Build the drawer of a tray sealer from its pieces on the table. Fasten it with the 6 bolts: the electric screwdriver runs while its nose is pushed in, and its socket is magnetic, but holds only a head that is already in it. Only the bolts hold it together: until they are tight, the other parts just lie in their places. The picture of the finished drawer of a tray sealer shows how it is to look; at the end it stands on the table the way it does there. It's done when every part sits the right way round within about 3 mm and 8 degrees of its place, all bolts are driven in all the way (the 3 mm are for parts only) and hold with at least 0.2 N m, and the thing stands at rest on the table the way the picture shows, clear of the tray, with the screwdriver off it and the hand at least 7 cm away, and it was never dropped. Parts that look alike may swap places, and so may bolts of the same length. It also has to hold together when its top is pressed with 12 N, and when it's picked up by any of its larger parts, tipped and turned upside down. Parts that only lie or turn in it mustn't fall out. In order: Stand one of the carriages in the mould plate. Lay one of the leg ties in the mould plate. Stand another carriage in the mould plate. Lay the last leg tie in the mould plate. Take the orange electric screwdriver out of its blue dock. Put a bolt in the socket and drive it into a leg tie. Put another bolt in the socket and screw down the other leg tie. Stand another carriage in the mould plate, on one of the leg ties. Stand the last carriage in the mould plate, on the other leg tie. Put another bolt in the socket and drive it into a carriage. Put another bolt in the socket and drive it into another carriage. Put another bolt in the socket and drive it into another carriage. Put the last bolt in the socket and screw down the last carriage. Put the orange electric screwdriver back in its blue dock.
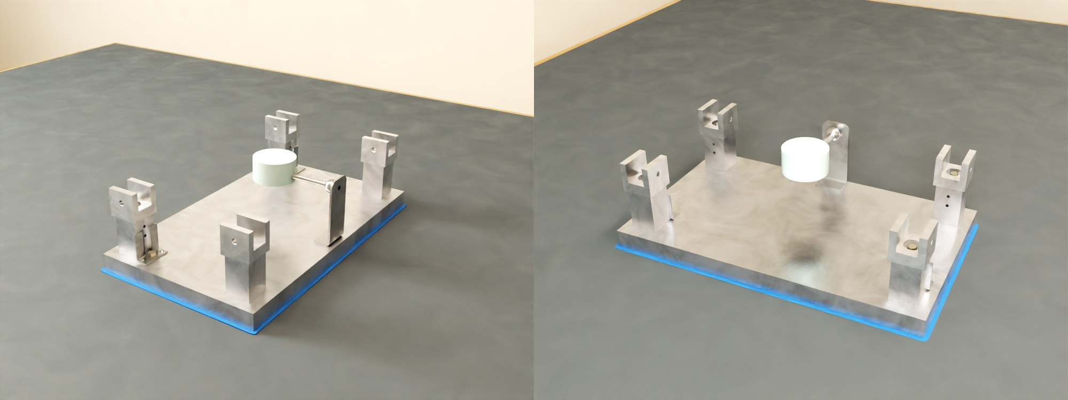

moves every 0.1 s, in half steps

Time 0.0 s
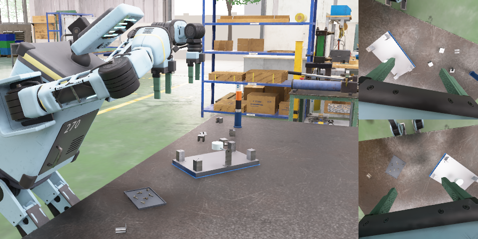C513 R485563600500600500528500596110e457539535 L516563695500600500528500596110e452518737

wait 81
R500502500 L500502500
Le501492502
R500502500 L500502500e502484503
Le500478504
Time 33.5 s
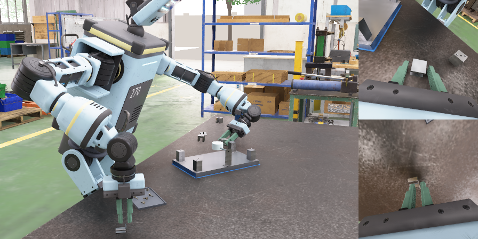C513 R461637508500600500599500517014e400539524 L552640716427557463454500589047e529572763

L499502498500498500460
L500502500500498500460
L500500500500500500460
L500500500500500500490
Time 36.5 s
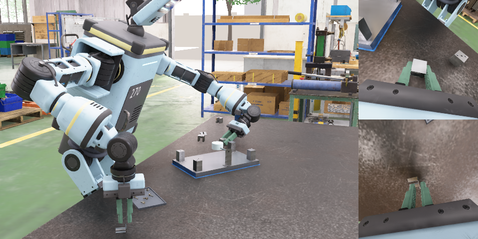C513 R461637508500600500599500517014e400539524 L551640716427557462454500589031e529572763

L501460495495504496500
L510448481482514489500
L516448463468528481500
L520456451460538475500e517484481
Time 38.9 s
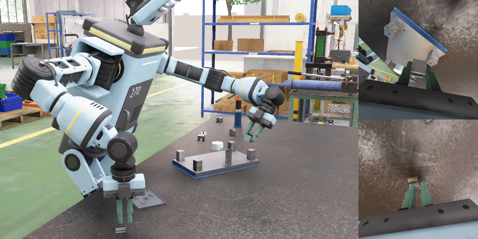C513 R462637508500600500599500517014e400538524 L572618655447579471569520430031e542565719

L511508455472548475500
L508520470480534482500
L503532485491516492500
L501528497
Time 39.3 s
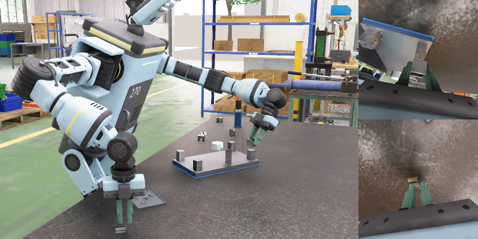C513 R461637508500600500599500517014e400538524 L574623648450582472550501413031e541565710

hold
hold
hold
hold
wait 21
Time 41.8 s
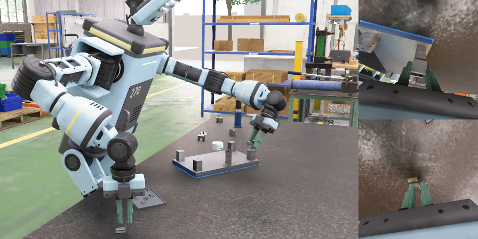C513 R462637508500600500599500517014e400538524 L574624648450582472550501413031e541566710

R500508500 L497502499
R500516500500502500500 L497504499499500498500
R502520499 L500504500
R502518499500502500500 L500504500
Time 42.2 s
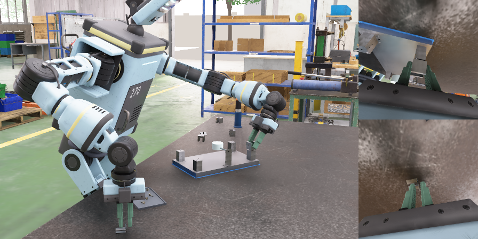C513 R462640508500600500599500516014e402539523 L574625648451582471550500413031e541567710

R502514499
R500510500 L500502500
R501506502
R501502502500500500486 L500502500
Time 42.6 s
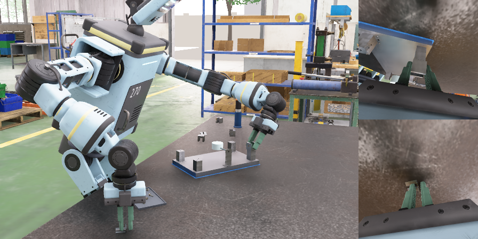C513 R462642508500600500599500515014e403540523 L574625648451582471550500413031e541567710

R500500500 L501504502
hold
hold
hold
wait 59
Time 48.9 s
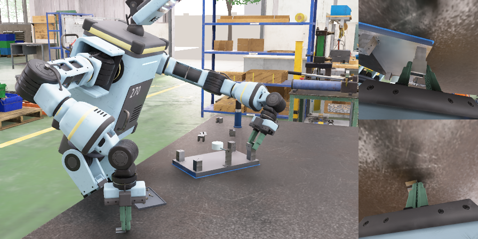C513 R462642508500600500599500515001e403540523 L574626648450582471550500413031e540567710

L500502500500500500515
L500502500500500500514
hold
hold
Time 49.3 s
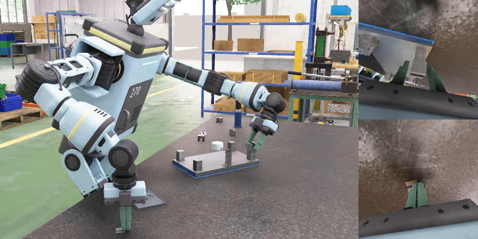C513 R462642508500600500599500515001e403540523 L574626648450582471550500413045e540567710

R501496502
R503474505501502502500
R511454515504508502500
R530454543511518503500
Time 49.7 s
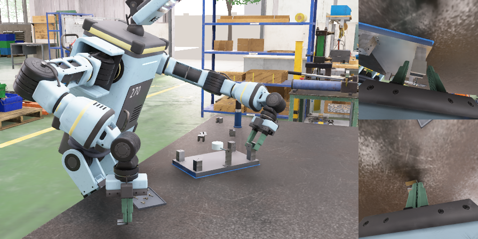C513 R464635510499600502599501511001e402539523 L574626648450582471550500413045e540567710

R547464572519528505500 L502494499
R556474588523536508500 L502474499
R559480593526538508500 L501454497498504497500
R559480593525538511500 L491444489494518485500
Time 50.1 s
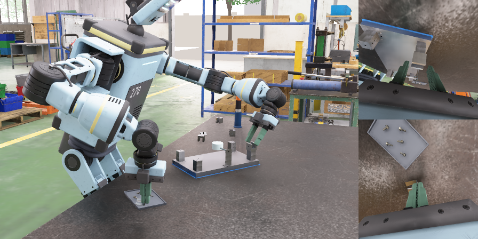C513 R476630530496598520598507484001e408541521 L574619647452583472547497412045e541565712

R559478593524538514500 L480446477489532474500e512476532
R560480592525536515500 L473458469488544463500
R562480591526536517500 L469474467486552460500
R559480593524536518500e566514494 L466478465486556460500
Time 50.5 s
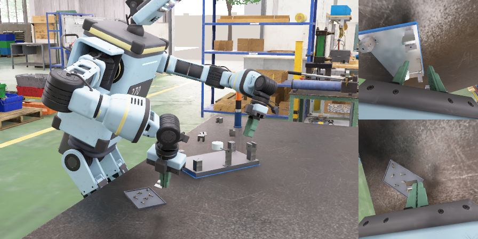C513 R489625551493591540588524460001e421546519 L568611641468592478510480403045e543561718

R557478594524536521500 L459478466486556460500
R556476592522534522500 L456476468483556459500
R551478593523534524500 L454472469484556461500e502484515
R553478592524532525500 L448474470485556462500
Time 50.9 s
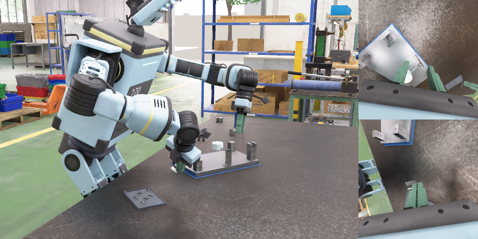C513 R501620571490582557569547445001e436549519 L558605633488596477461474412045e544559720

R558478591522530526500 L445474469483558463500
R559478593522530529500 L442476471482558464500
R559476593522530529500 L437472472482558464500
R556476592522528529500 L429472474482558464500
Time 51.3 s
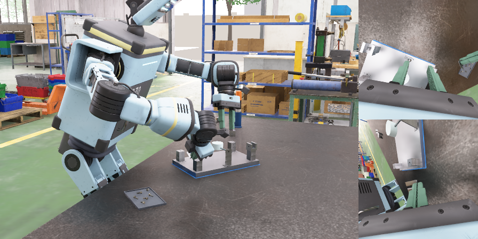C513 R514615592488568572543569442001e452553523 L544599627503594466421481442045e545557722

R557476590521526532500 L426476476483560466500
R553474587522524534500 L425482479484558468500e501492502
R550474582520522530500 L430492478483552471500
R540480565514516524500 L455512478489534481500
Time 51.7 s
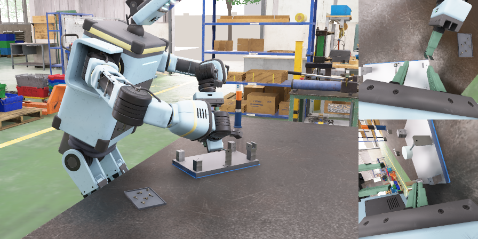C513 R526610611486554583515584448001e466558530 L529597622508588452402498480045e545556722

R527488542510510517500 L478526478495516491500
R514494520 L494518485498506497500
R503500505501502502500
hold
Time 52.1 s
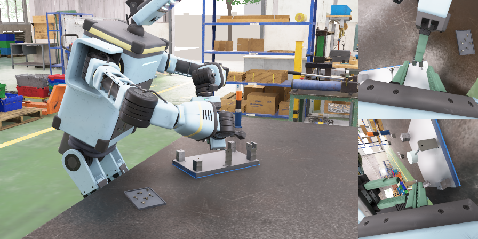C513 R528609615486550585508586450001e471560533 L527600619508587451401501485045e544559720

hold
hold
hold
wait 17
L500508496
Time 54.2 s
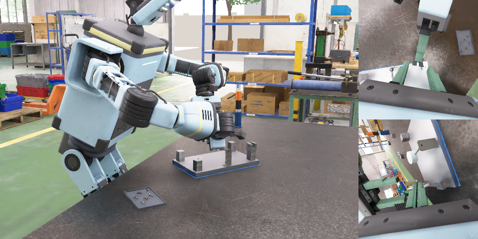C513 R528609615486550585508586450001e470560533 L527600619508587451401500485045e544559720

L501520490498500501500
L501526486
L502524487498498501500
L501518490
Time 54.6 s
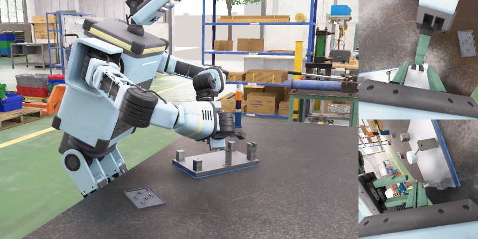C513 R528609615486550585508586450001e470560533 L528605617508586450401500484045e543562719

L501512495
L501506497
L499502498
hold
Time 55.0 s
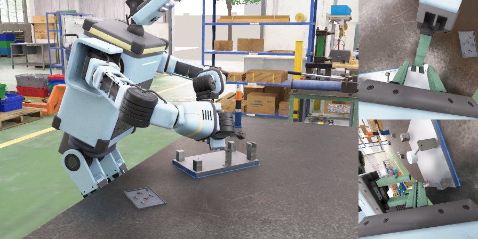C513 R528609615486550585508586450001e470560533 L528606616508586450401499484045e543563718

L500502500500500500460
L500500500500500500460
L500500500500500500462
hold
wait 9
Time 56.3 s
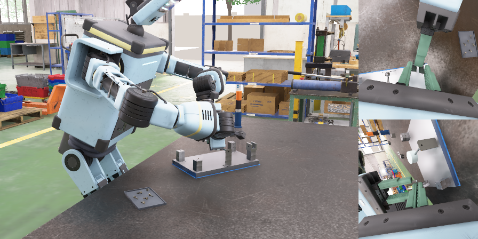C513 R528609615486550585508586450001e470560533 L528606616508586450401500484030e543563718

hold
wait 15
R500500500500500500515
R500500500500500500511
hold
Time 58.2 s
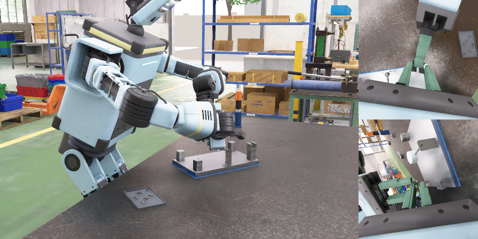C513 R528609615486550585509586450012e470560533 L527606616508586450401499484030e543563718

hold
R501498497
R502492487
R504486475
R506482466e493482492
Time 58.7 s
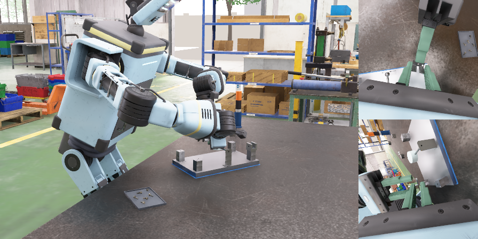C513 R528607611486550585508586450012e470559532 L528606616508586450401499484030e543563718

R508480463 L503500505
R509482467 L514502524506496503500
R503488477 L528508548513492506500
R503492489 L541510571517490509500
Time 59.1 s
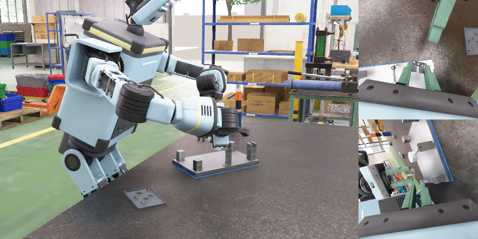C513 R530603605486550585508586450012e468556531 L532607623507589456402497480030e543561722

L550512586521488509500
L557512594524486509500
L557510594524484509500
L555510595524484509500
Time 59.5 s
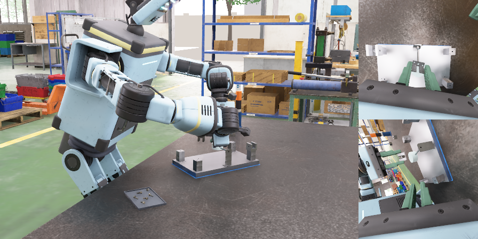C513 R530603605486550585508586450012e468556531 L544610644504596472405495468030e543558735

L558512596526484508500
L558516596525484507500
L554520593525484507500
L547532586526484506500
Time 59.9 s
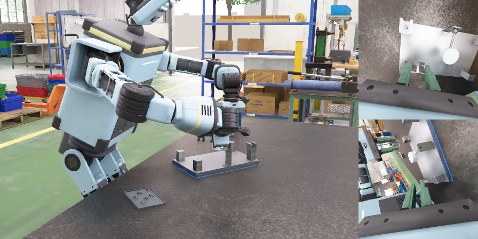C513 R530603605486550585508586450012e468556531 L556614665501600491410497456030e542555745

L539544572523484503500
L524548542514490501500
L509542516507496500500e500510496
L501524502
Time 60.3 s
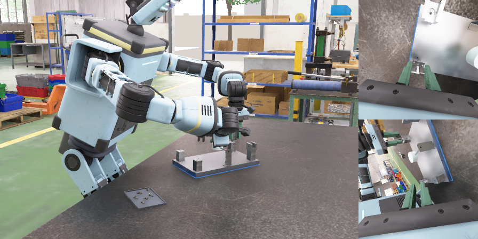C513 R530603605486550585508586450012e468556531 L560623673499600500413500450030e541557747

hold
hold
hold
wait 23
L501508502
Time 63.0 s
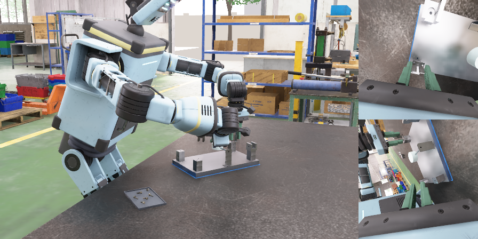C513 R530603605486550585508586450012e468556531 L560623673500600500413500450030e541557747

L501518502
L501526502503500501500
L500530500
L498530501500500500500
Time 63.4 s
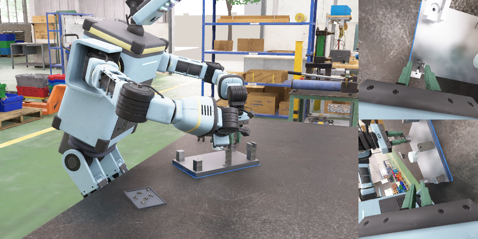C513 R530603605486550585508586450012e468556531 L560629673499600501413500450030e541560746

L497526502
L498520504
L498516504
L499512503
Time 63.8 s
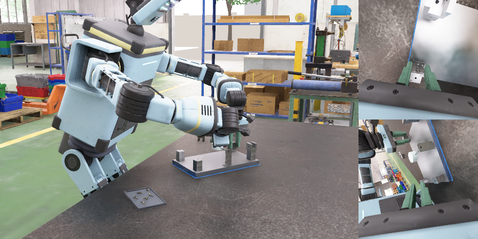C513 R530603605486550585508586450012e468556531 L560633674499600501413500450030e540562746

L501508502
hold
L498504501
L498504501
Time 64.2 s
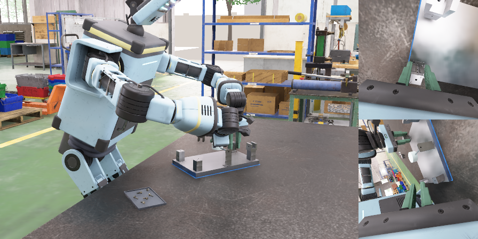C513 R530603605486550585508586450012e468556531 L560635674500600501413500450030e540563746

L498504501
L500504500
L500504500
L500504500
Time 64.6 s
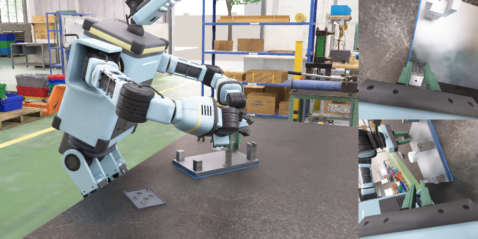C513 R530603605486550585508586450012e468556531 L560635674500600501413500450030e540563746

L498504501
L498504501
hold
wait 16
L498502501500500500515
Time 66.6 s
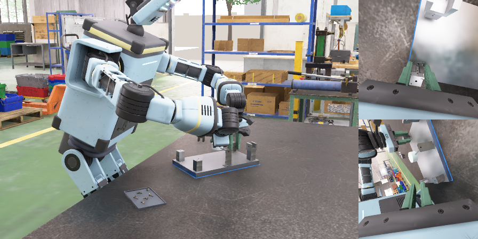C513 R530603605486550585508586450012e468556531 L560635674500600501413500450030e540563746

L498502501500500500512
hold
L502500499
hold
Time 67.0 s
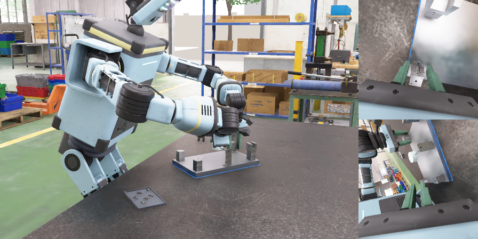C513 R530603605486550585508586450012e468556531 L560636674500600501413500450042e540563746

L499484498
L499460498
L500436500
L501424502
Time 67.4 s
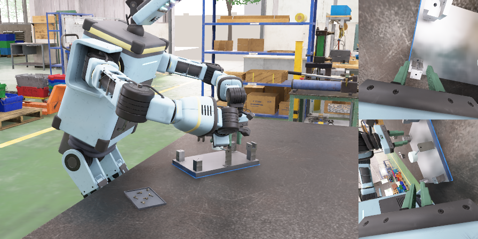C513 R530603605486550585508586450012e468556531 L560628674500600500413500450042e540560747

L501428502e508460507
L502442503501500502500
L502466503
hold
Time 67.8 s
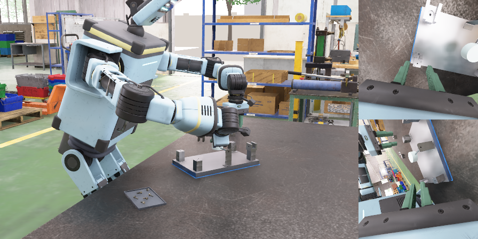C513 R530603605486550585509586450012e468556531 L560615674499600501413500450042e542553748

L500500500
hold
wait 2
B494503500
B482509500
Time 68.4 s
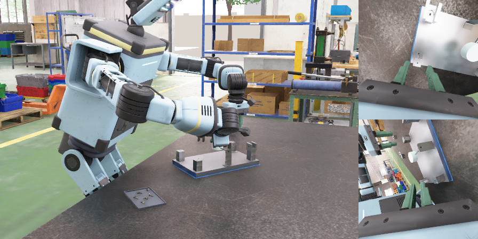C513 R530603605486550585508587451012e468556531 L560615675499600501413500450042e541553749

B470516501
L492496507 B462520501
B462520501
B471516500
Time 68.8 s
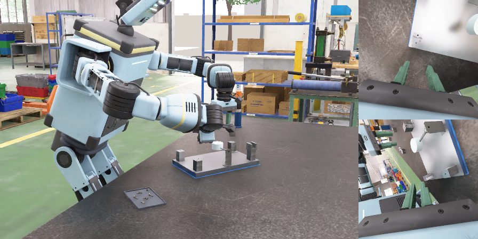C513 R517603618486551585509586450012e456556543 L547615687499600501413500450042e529553761

B486508500
hold
hold
hold
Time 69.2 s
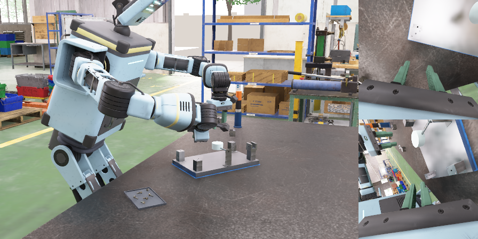C513 R515603620486550585508586450012e453556546 L544615689499600501413500450042e526553764

R497498502
hold
hold
hold
